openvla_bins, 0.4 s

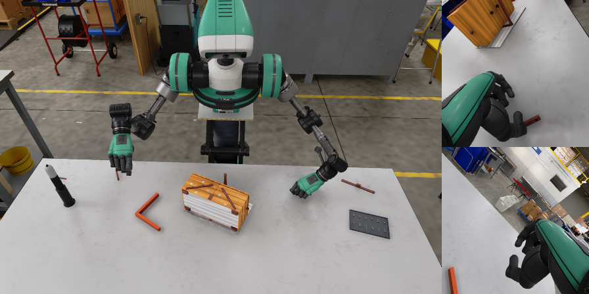R -313 91 1015, 0 93 38, 20 37 -91, 8, tips 17 31 106, 18 63 108, 7 43 74, -10 40 66, -22 39 59. L 352 200 1309, -4 62 78, 94 -24 24, 16, tips 17 -25 106, 17 -69 108, 6 -43 74, -10 -40 66, -21 -39 60. Base. Camera 1053, -1 -73 -69

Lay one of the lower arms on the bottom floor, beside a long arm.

128 128 128 128 128 128 20 128 128 128 128 128 128 128 128 128 128 128 128 128 128 128 128 132 131 127 127 129 44 128 128 128 128 128 128 128 128 128 128 128 128 128 128 128 128 128 128
